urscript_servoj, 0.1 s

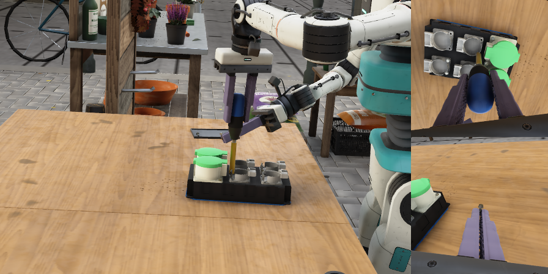R joints 15 40 -63 112 -25 -35 -99, 477 -50 839, 79 47 -41, 39 -88 -26, 3. L joints 79 49 -80 111 84 -87 -4, 439 181 960, 6 -12 -99, 91 42 1, 36. Torso joints 409. Base. Camera 337 1789 1363, 10 -96 -27, -99 -12 6
servoj([0.2693, 0.6925, -1.0971, 1.9603, -0.4350, -0.6065, -1.7242]) # right
rq_move(250) # right
servoj([1.3866, 0.8624, -1.4020, 1.9442, 1.4737, -1.5129, -0.0670]) # left
rq_move(184) # left
set_torso([0.409])
set_base([0.000, 0.000, 0.0000])

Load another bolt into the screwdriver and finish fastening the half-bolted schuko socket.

servoj([0.1613, 0.5882, -1.0664, 1.8909, -0.7430, -0.5549, -1.7019]) # right
rq_move(255) # right
servoj([1.3745, 0.8623, -1.4106, 1.9397, 1.4674, -1.5038, -0.0714]) # left
rq_move(203) # left
set_base([0.000, 0.000, -0.0002])
